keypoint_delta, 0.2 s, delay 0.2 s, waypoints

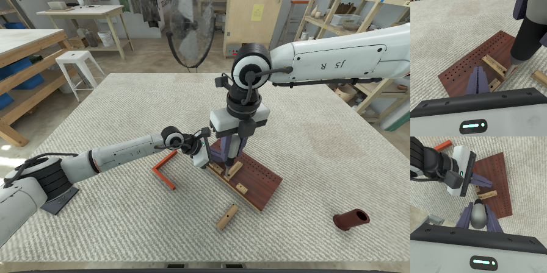R 79 364 258, 0 100 0, 94 0 34, 34. L 89 507 332, 73 67 13, 18 0 -98, 2. Base. Head 0 48. Camera 556, 0 74 67, 100 0 0

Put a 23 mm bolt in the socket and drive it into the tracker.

R501504500530500512466500488 L500502500499502504500502496 B500500500
